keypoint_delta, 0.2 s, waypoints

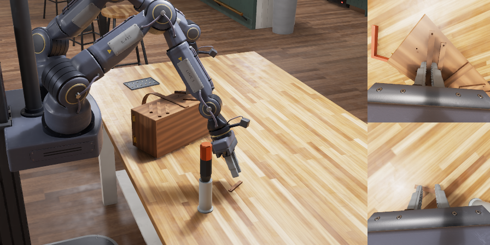R 158 855 1407, 36 90 -25, -29 -14 -95, 26. L 14 731 1785, 0 100 0, -14 0 -99, 10. Base. Camera 1673, 0 44 90, 100 1 0

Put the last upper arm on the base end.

R511494492465514515493509512 L500505499501499511498499491 B500500500
